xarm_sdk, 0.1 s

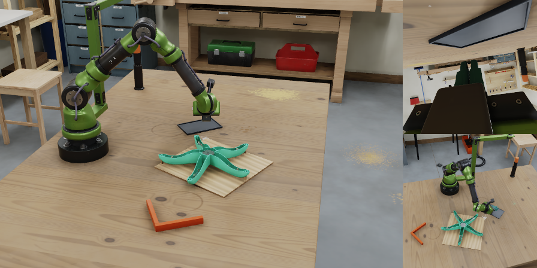R 364 293 64, -22 82 -53, -97 -26 0, 6. Camera 789 -1380 809, -23 87 -44, 97 25 -1
arm.set_servo_cartesian([363.8, 292.5, 64.4, -179.9, 58.3, -74.8])
arm.set_gripper_position(56)

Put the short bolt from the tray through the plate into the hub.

arm.set_servo_cartesian([370.1, 270.1, 102.2, -180.2, 53.3, -76.6])
arm.set_gripper_position(2)
